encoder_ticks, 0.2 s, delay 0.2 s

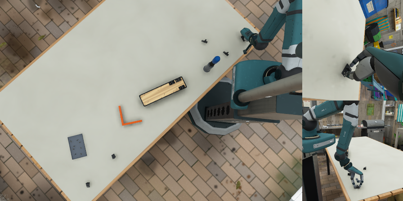R joints -8 61 139 -61 -33, 415 45 20, 20 -30 -93, 83 56 0, 10, tips 15 29 125, 16 64 125, 6 44 74. Torso joints 710. Base. Camera -237 626 1386, 11 1 -99, 10 -99 1
1956,2738,3630,1350,1675,10,15,29,125,16,64,125,6,44,74,710,0,0,2048

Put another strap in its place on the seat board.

1953,2741,3628,1349,1678,4,15,35,125,16,60,125,6,44,75,710,0,0,2048
